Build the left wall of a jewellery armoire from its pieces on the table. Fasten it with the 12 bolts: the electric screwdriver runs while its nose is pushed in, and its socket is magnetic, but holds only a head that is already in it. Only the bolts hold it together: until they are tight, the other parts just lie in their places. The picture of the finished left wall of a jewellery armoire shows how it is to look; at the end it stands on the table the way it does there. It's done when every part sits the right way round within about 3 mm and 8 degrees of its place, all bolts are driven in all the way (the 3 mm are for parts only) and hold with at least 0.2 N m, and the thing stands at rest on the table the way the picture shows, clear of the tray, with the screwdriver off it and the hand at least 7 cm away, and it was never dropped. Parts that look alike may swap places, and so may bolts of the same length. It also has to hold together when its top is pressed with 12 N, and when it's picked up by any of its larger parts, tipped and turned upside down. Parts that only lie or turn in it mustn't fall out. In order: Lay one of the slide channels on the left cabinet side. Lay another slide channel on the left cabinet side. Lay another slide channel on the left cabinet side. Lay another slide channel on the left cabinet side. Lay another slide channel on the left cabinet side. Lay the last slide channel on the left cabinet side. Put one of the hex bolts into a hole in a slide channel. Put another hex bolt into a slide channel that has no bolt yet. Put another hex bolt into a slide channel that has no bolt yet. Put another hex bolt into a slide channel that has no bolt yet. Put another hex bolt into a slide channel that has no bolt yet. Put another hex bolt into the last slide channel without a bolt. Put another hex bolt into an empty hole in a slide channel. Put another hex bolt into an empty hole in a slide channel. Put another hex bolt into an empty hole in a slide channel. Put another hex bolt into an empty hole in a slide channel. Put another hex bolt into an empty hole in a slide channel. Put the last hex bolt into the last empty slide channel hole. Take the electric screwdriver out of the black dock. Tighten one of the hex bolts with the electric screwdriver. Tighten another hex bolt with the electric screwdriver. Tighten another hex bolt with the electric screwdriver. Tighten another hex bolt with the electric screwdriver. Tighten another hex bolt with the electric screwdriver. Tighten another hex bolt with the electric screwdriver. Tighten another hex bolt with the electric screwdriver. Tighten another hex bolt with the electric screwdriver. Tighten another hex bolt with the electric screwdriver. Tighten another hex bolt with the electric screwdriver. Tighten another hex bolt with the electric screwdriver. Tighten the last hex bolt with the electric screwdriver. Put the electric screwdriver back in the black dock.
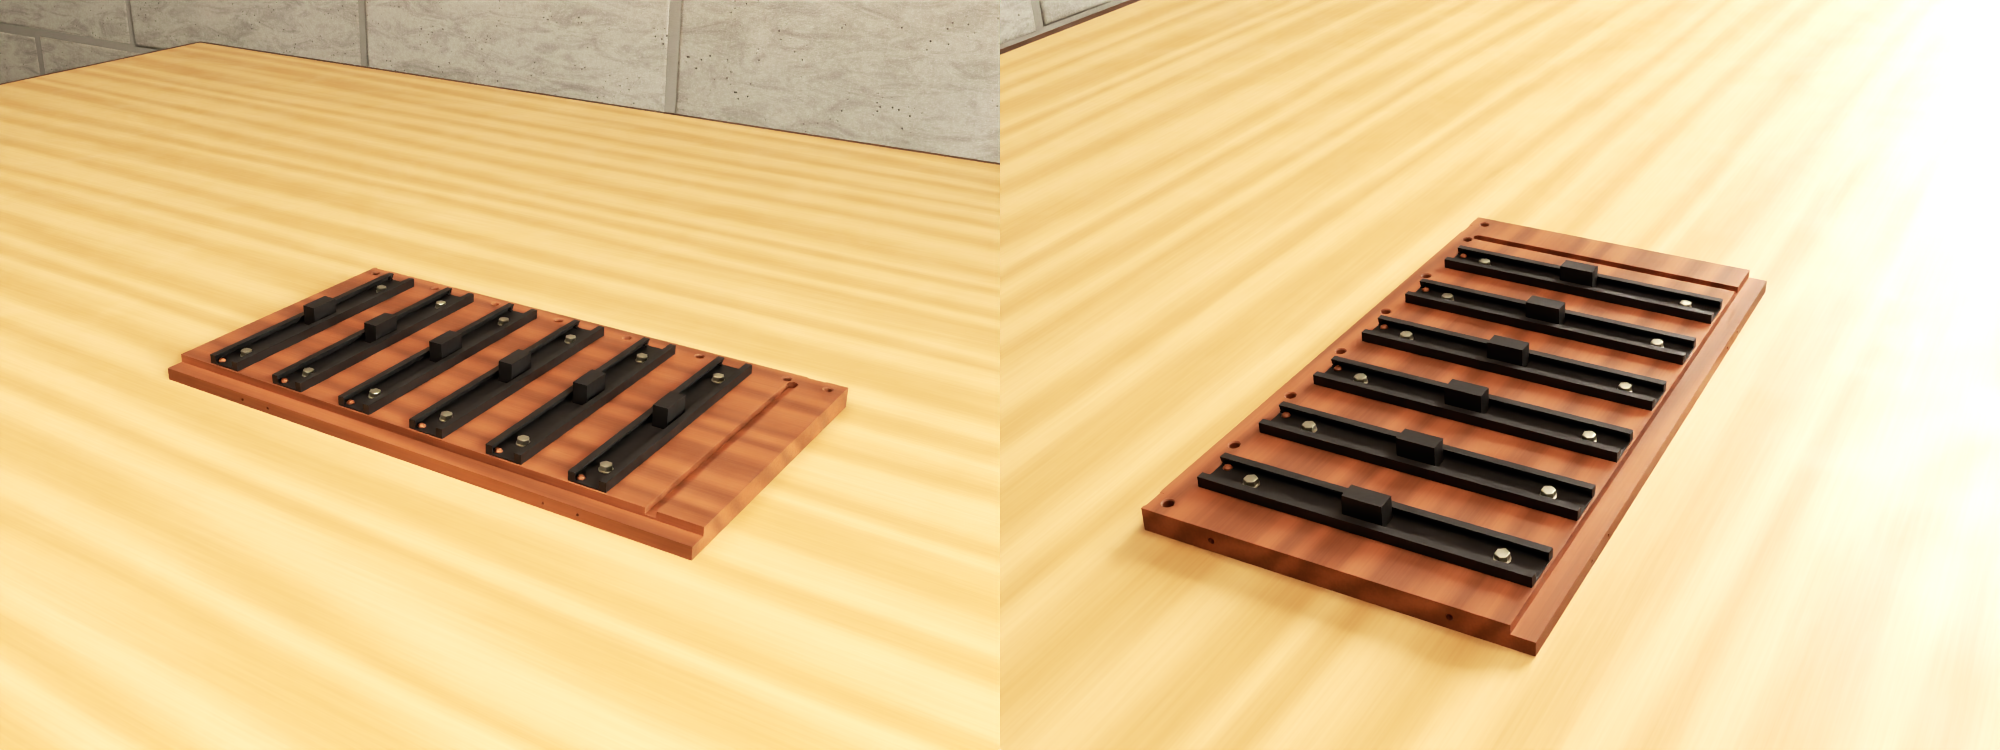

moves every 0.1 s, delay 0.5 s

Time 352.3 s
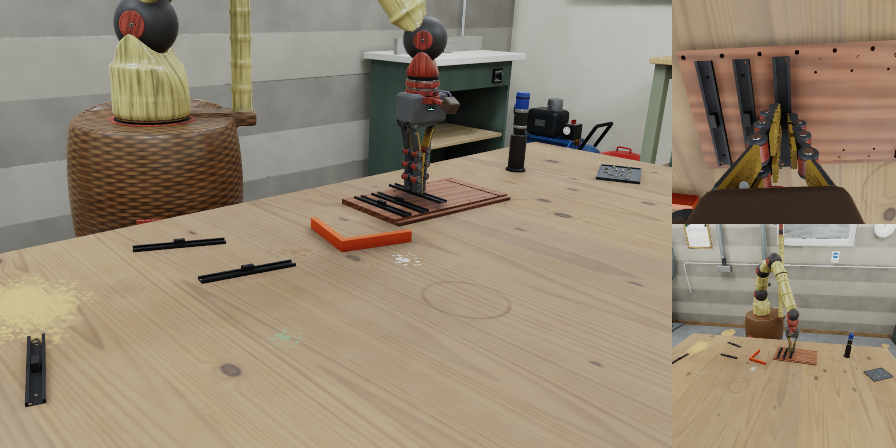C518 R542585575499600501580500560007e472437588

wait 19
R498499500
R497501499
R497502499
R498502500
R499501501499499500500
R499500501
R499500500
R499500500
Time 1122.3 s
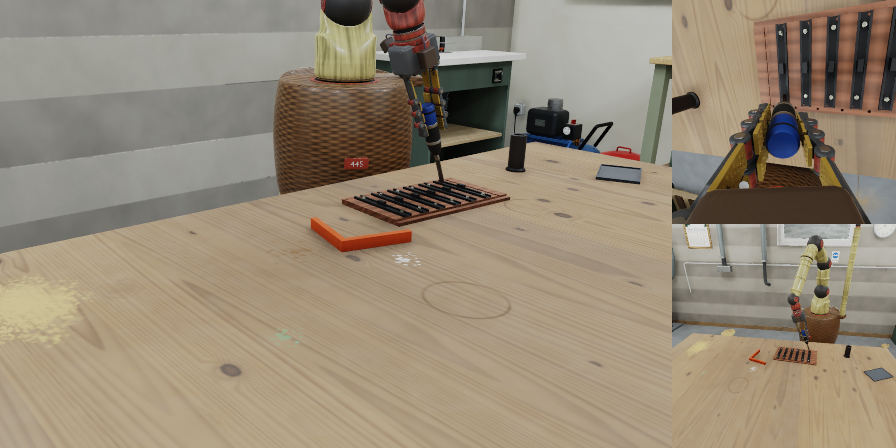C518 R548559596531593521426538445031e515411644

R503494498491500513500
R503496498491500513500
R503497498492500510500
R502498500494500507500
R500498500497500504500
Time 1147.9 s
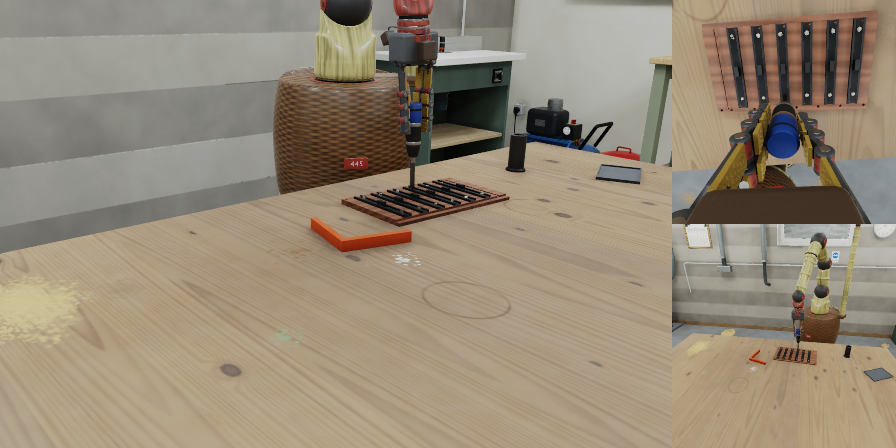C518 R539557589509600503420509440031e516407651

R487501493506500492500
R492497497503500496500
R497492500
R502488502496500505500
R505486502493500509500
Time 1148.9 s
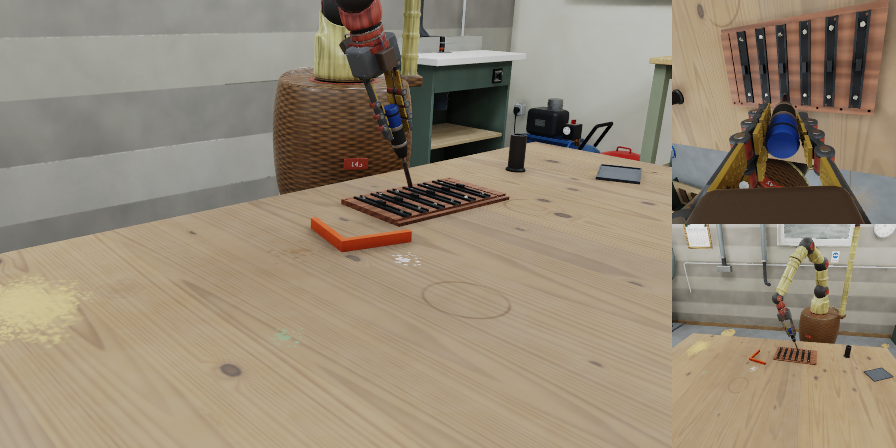C518 R530556583529594518425534444031e508411641

R502497500495500506500
R500498501498500502500
hold
hold
hold
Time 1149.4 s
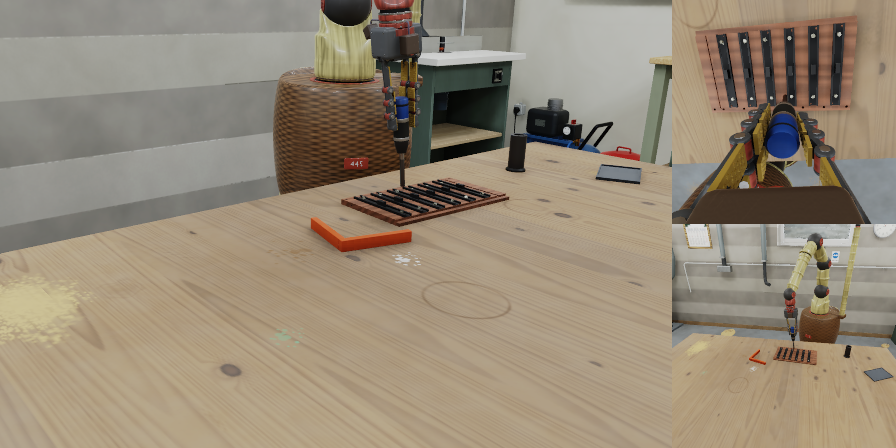C518 R533553582507600502420507440031e515406651

hold
hold
hold
hold
hold
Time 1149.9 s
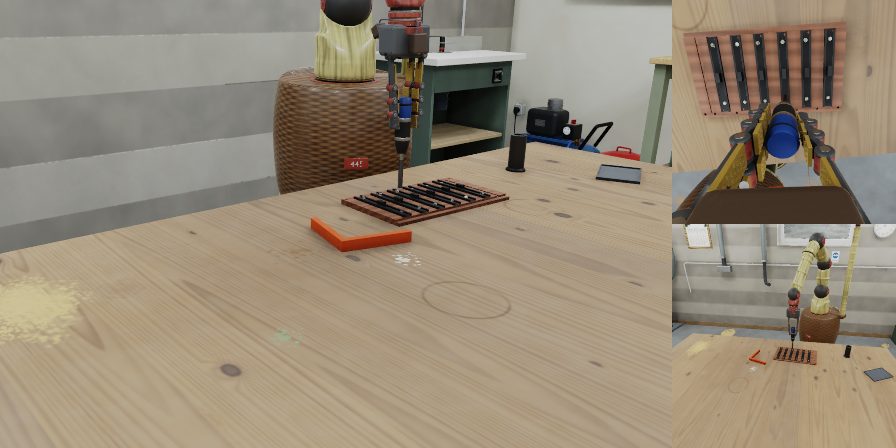C518 R533553582504600499420502440031e515406651

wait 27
R499499502
R499501503
R499502503
R499502502
R498501502
hold
R497498502
R496498503
R496499503
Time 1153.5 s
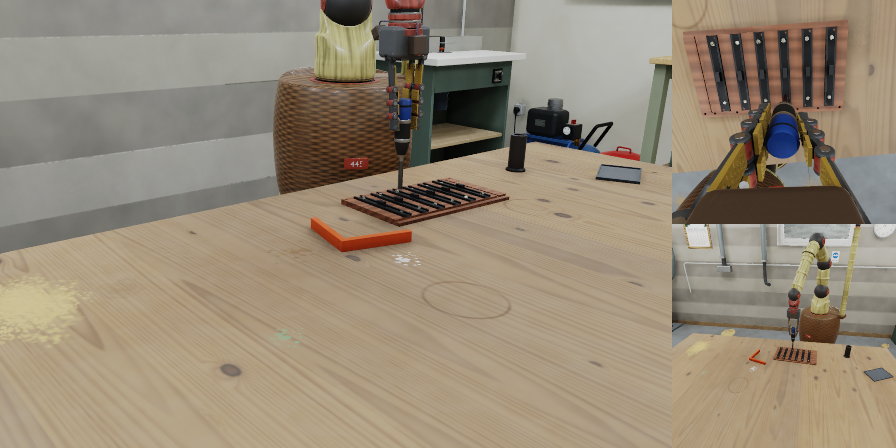C518 R533555583504600499420502440031e516407651

R497499503
R497499503
R497499503
R497500502
hold
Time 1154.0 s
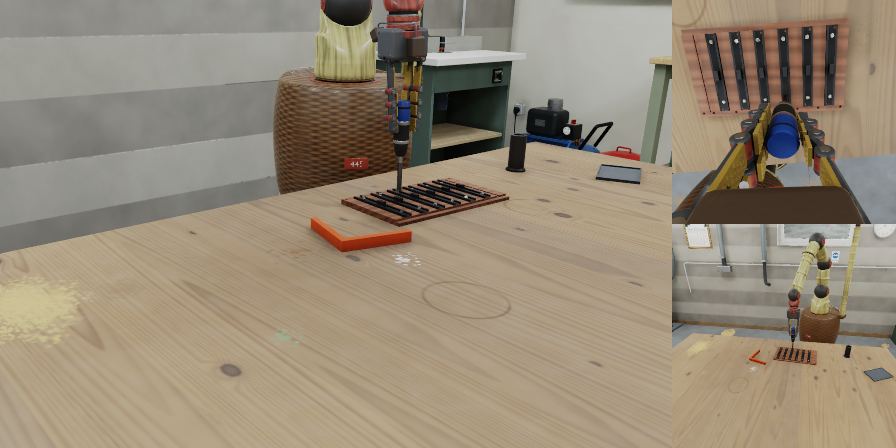C518 R533555583504600499420502440031e515406651

R499499500
R500499500
hold
R499500500
hold
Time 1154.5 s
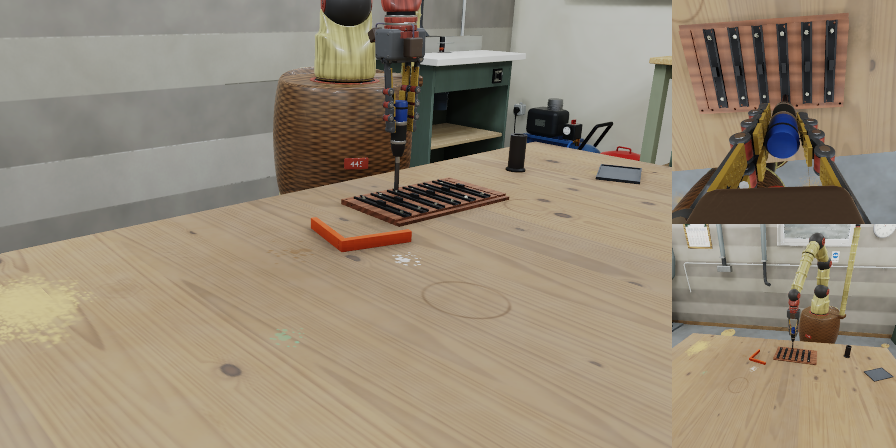C518 R532556584504600499420502440031e515406651

R498501501
R499501501
R499502501
R499502500499499500500
hold
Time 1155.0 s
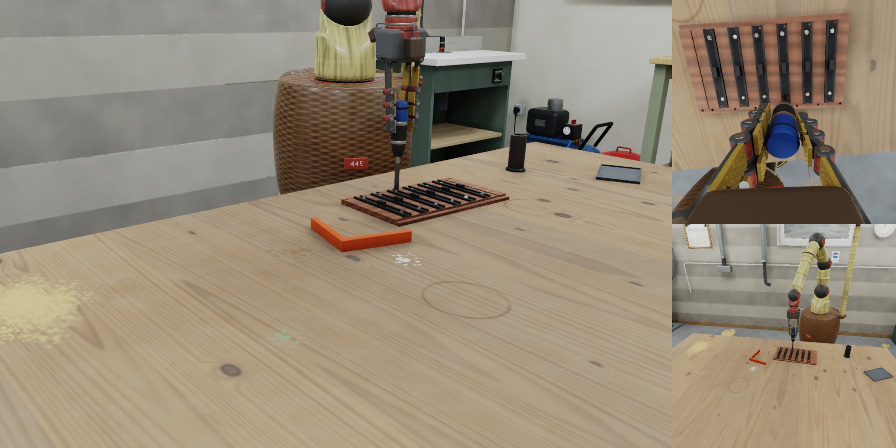C518 R532556584503600500420502440031e515407651

R499502500
hold
R499503501
hold
R499503501
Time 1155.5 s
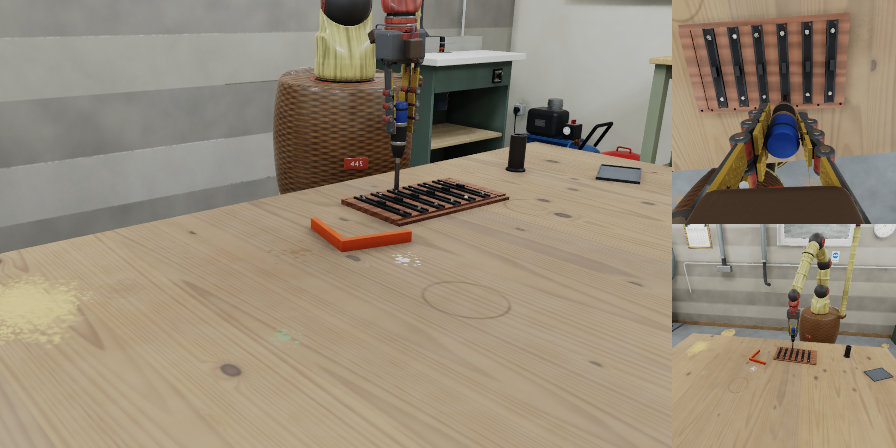C518 R532556584504600499420503439031e515407650

hold
R498503500
hold
hold
hold
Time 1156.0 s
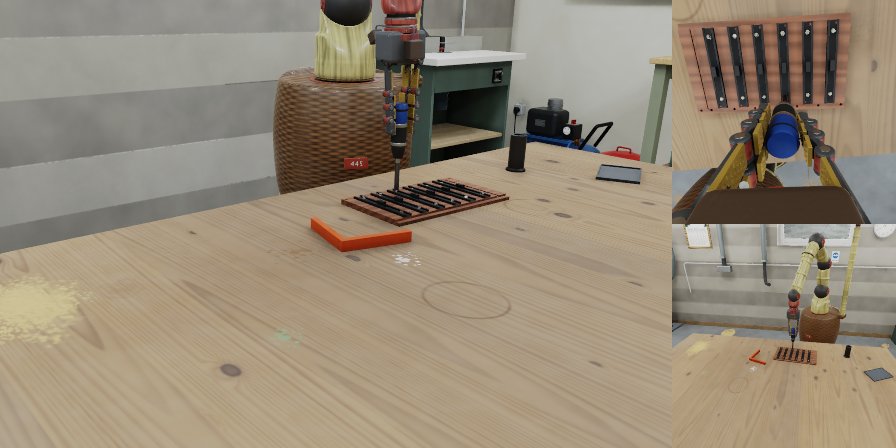C518 R532557584504600499420502439031e515407650

R499504501
hold
hold
hold
hold
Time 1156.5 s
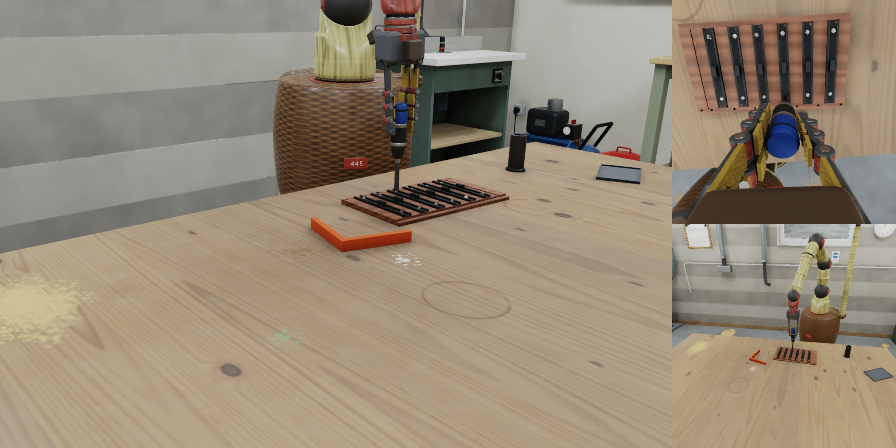C518 R532557584504600500420503439031e515407650

R499505501
hold
hold
hold
R498506501
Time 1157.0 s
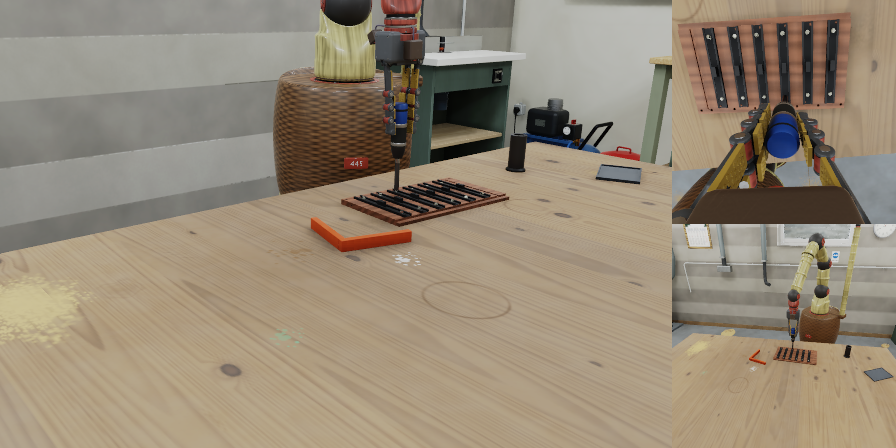C518 R532557584504600500420503439031e515407650

hold
hold
hold
R499506501
hold
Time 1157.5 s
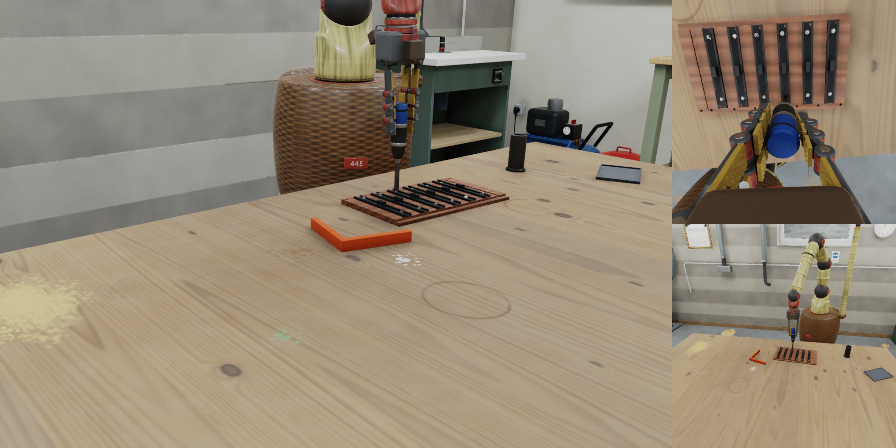C518 R532557584504600500420503439031e515407650

hold
hold
hold
hold
hold
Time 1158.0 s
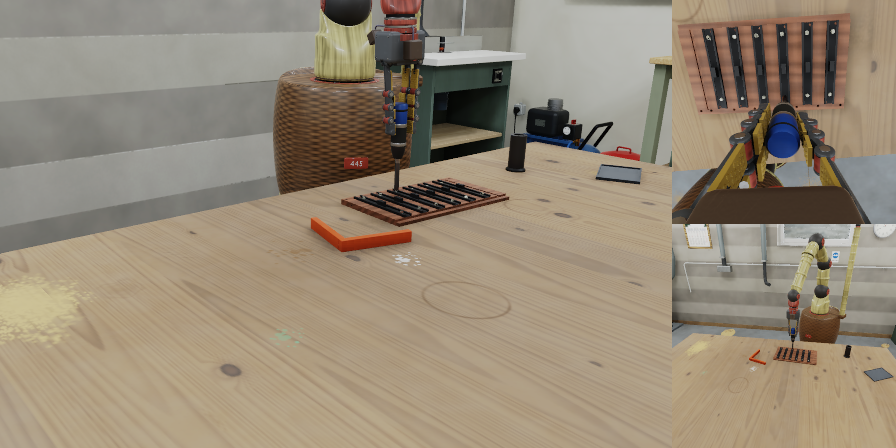C518 R532557584504600499420503439031e515407650

hold
hold
hold
hold
R499504502
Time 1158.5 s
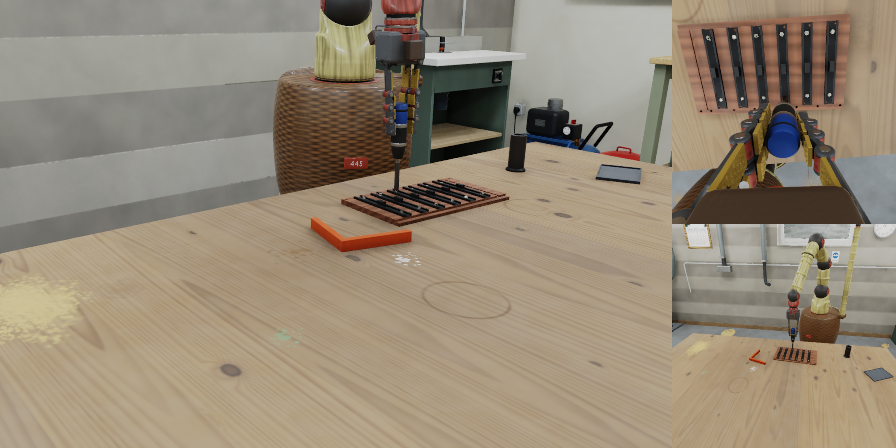C518 R532557584504600499420503439031e515407650

R499502502
R499499502
R499496502
R499494502
R499494502
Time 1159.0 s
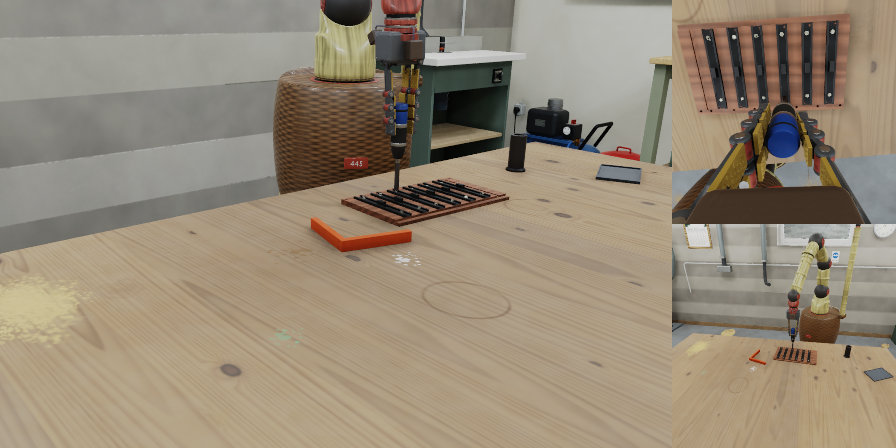C518 R532557584504600499420503439031e515407650

R500493499
R501492497
R502493496
R502495497
hold
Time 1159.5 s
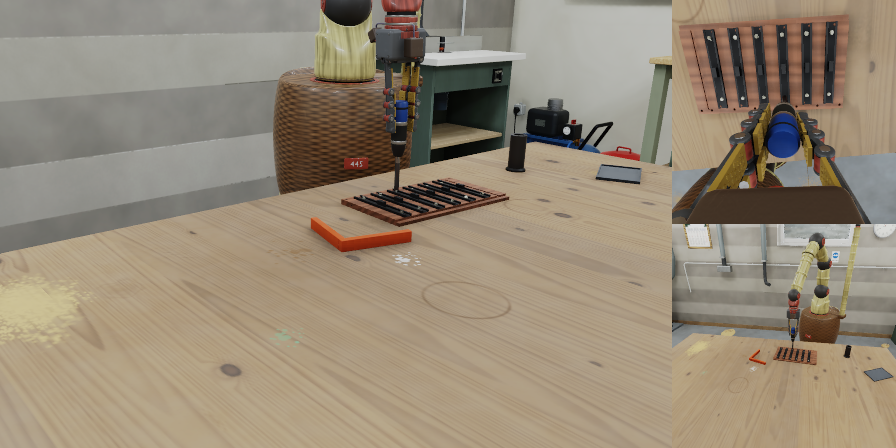C518 R532555584504600499420502439031e515406652

hold
hold
hold
hold
hold
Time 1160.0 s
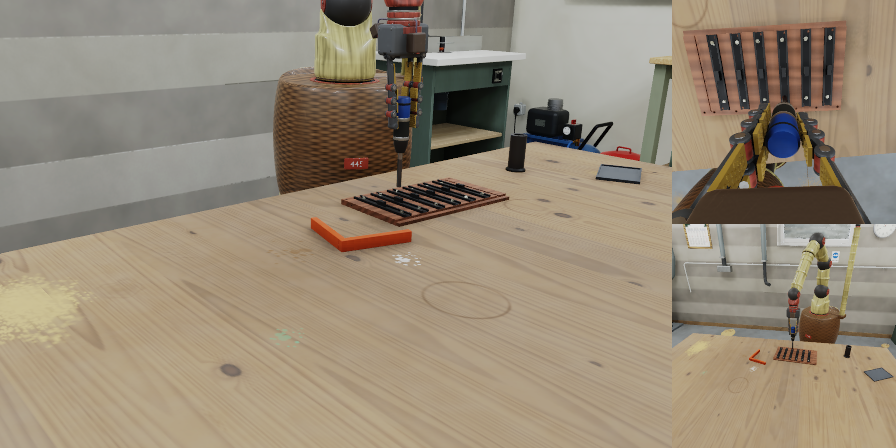C518 R533553582504600499421502439031e515406652

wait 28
R497499505
R496500508499501500500
R496500511
R496500510499500500500
R497501506
R498503502
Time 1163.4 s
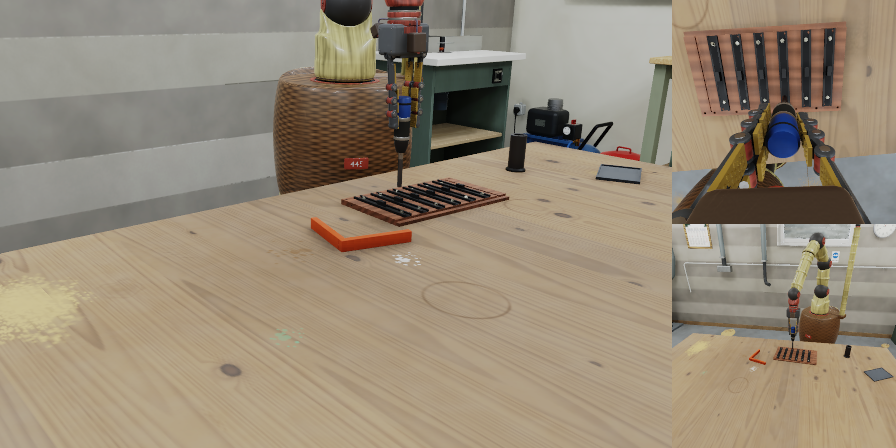C518 R533553582504600499421502439031e515406652

hold
R499499499
R499497498
R499498498
R499498498
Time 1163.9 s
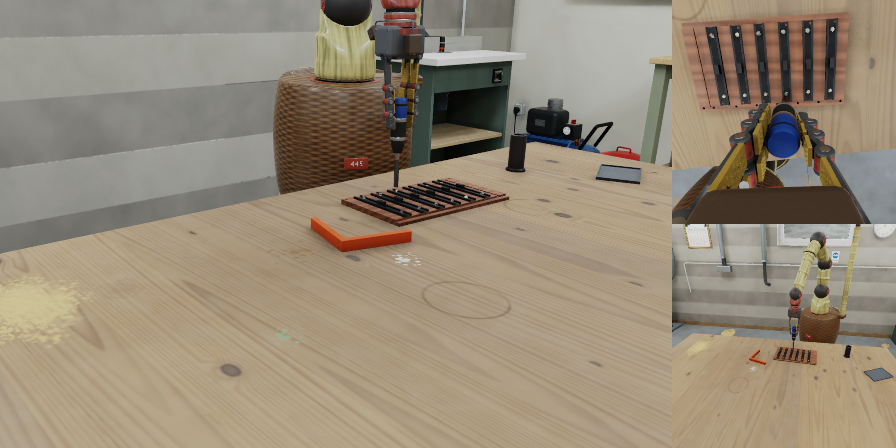C518 R532555586504600497420501440031e515406654

R499498497
R499498497
R499499498
R499499499
hold
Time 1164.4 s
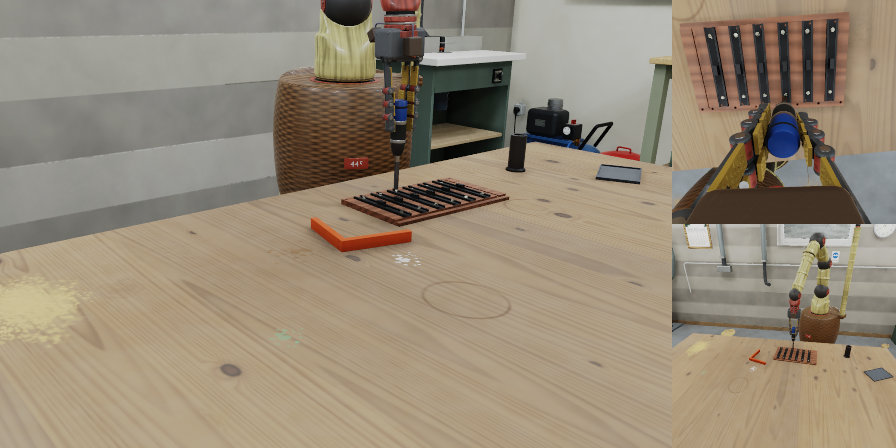C518 R532555585504600498420502440031e515406653

hold
R498499501
R499500502
hold
R499501501
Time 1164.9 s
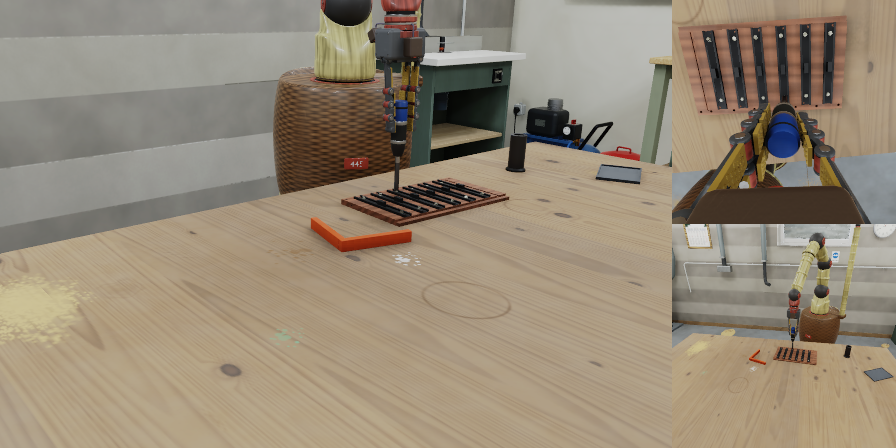C518 R532555584504600497420501440031e515406652

R499502501
R499502501
R499502501
R499502501
R499501501
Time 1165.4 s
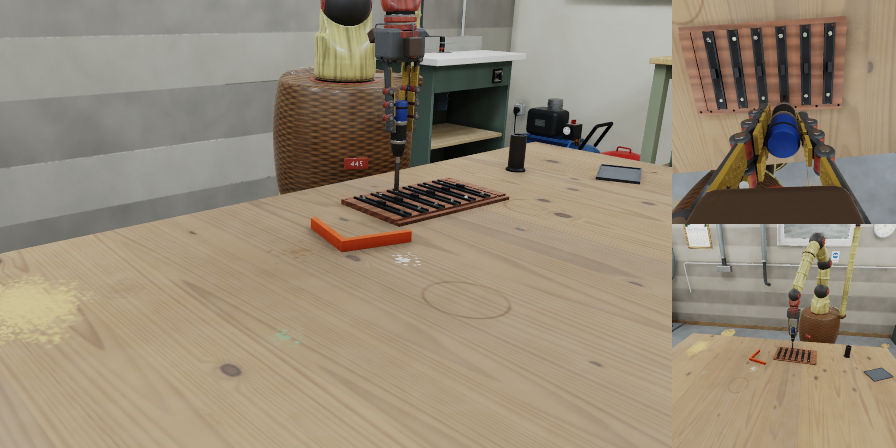C518 R532555584504600497420501440031e515406652

R499502501
hold
R499502501
R499503501
hold
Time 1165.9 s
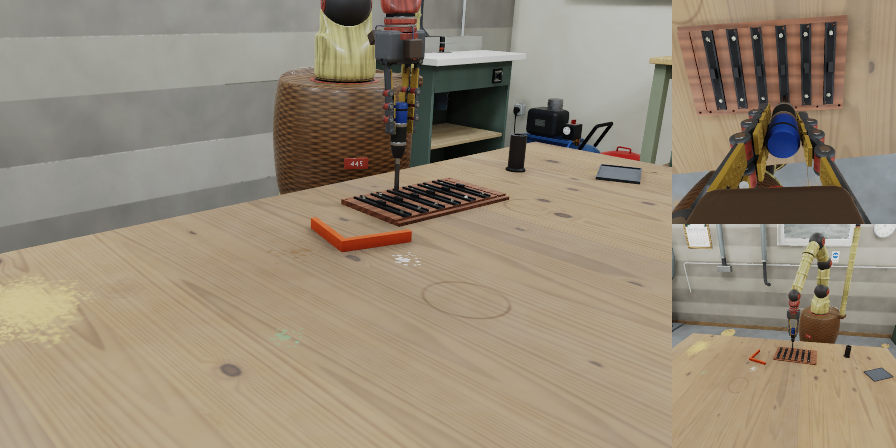C518 R532556584504600497420501440031e515407651

R499502501499500499500
hold
R499502501
hold
hold
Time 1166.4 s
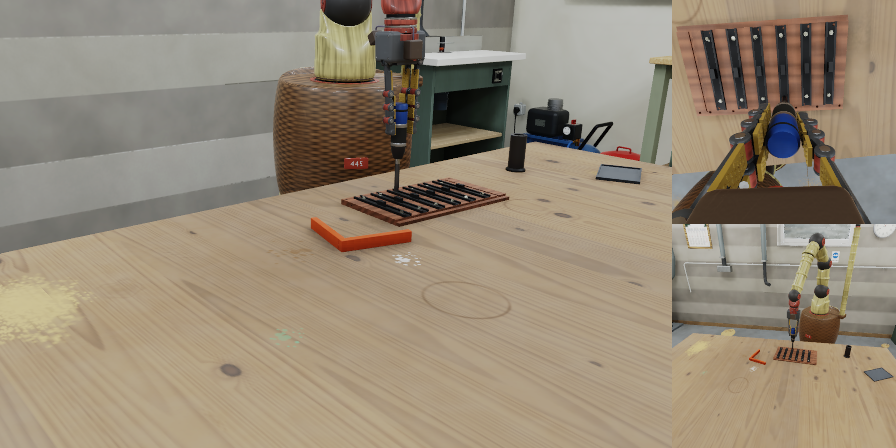C518 R532557584504600498420501440031e515407651

R499502501
hold
hold
hold
R499502501
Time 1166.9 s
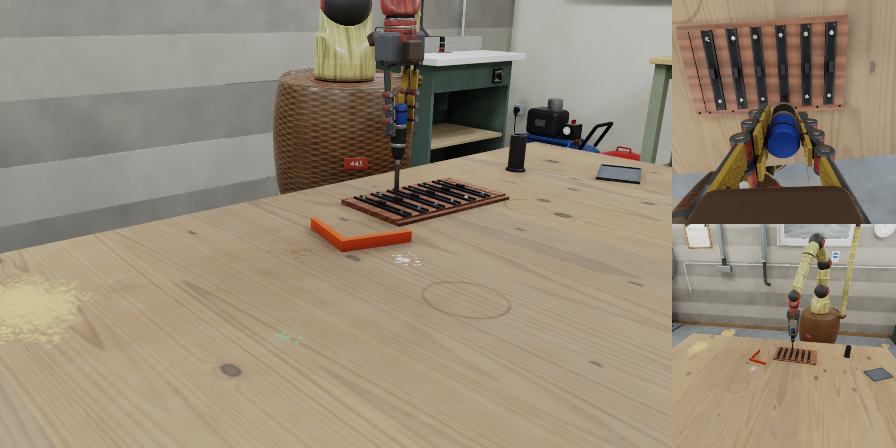C518 R532557584504600497420502440031e515407651

hold
hold
R499502501
hold
R499502501
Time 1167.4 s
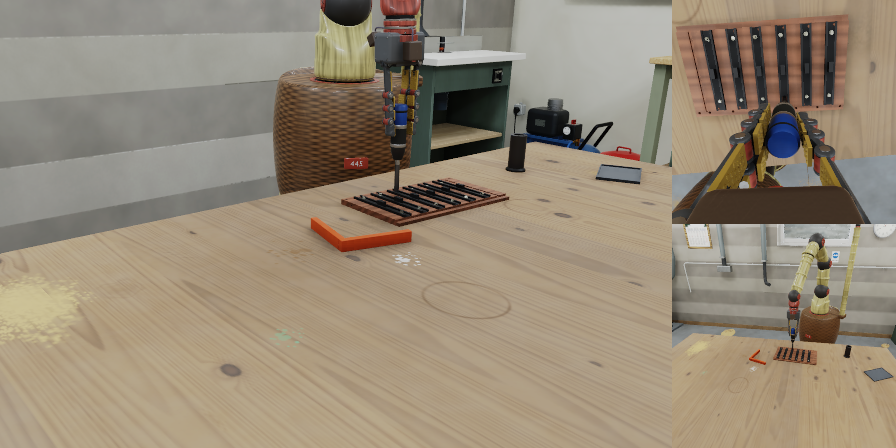C518 R532557584504600497420502440031e515407651

R499502501
hold
R499502501
hold
hold
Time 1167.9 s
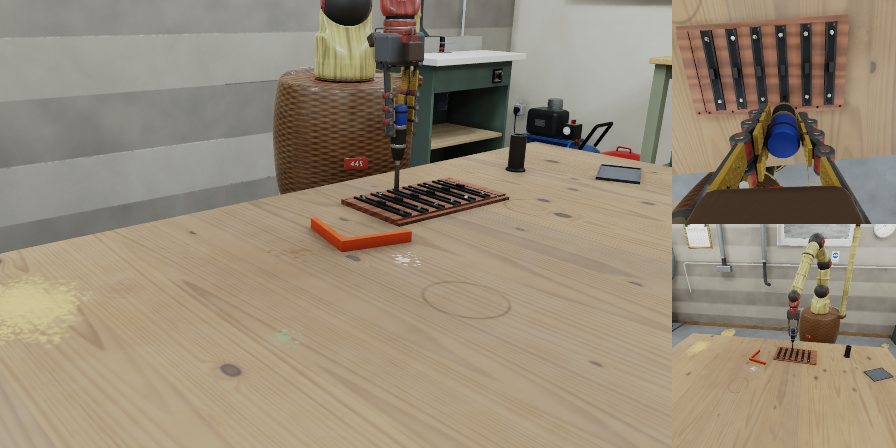C518 R532558584504600497420502440031e515407650

hold
hold
hold
hold
hold
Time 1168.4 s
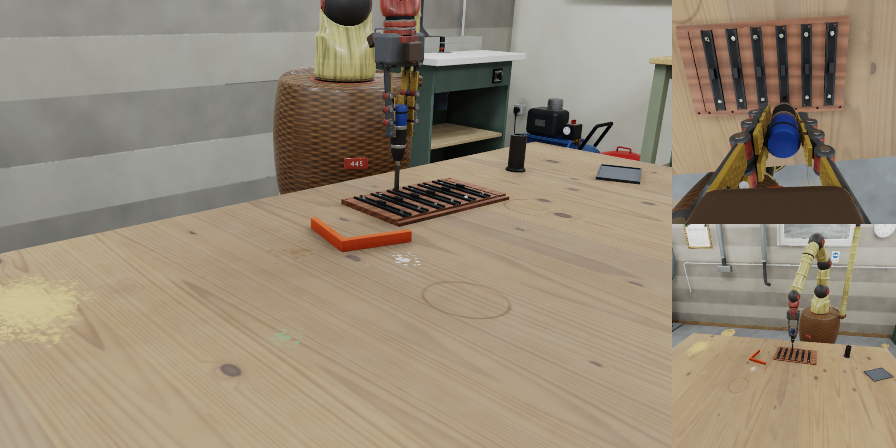C518 R532558584504600497420502439031e515407650

hold
hold
hold
hold
hold
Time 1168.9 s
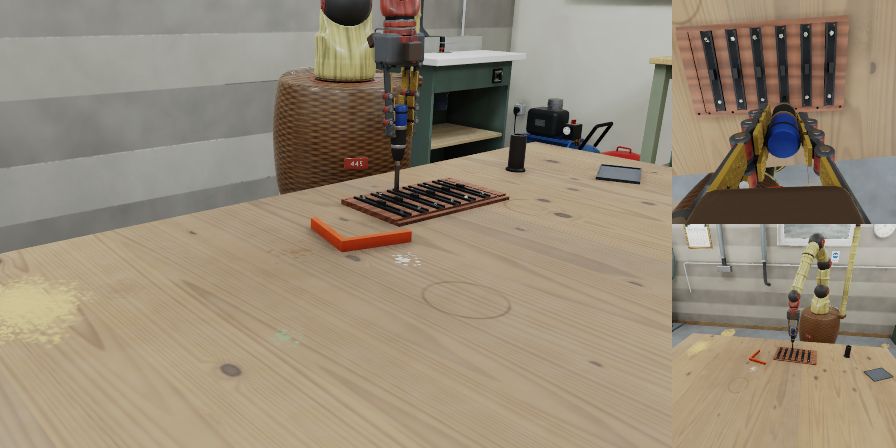C518 R532558584504600497420502440031e515407650

R498501501
R497501500501500499500
R494500498502500497500
R491500496503500495500
R489500494505500494500
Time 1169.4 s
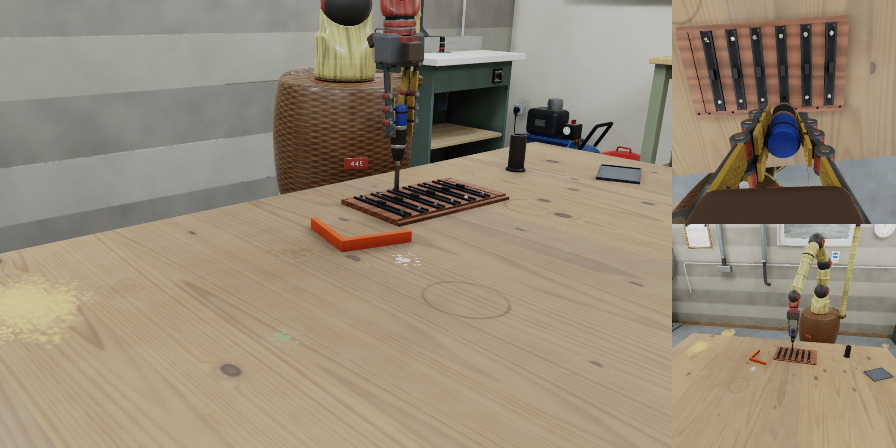C518 R532558584504600497420502440031e515407650

R486501493506500492500
R484502492507500491500
R484503492507500491500
R485503492507500492500
R486503493506500492500
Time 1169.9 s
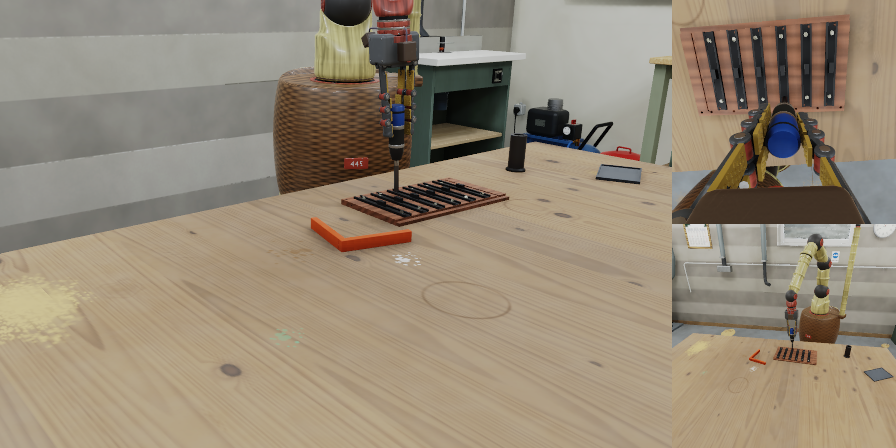C518 R529557582511599502421510440031e512409646

R490500495505500494500
R495495498
R500490501498500503500
R504487503495500507500
R505486503493500509500
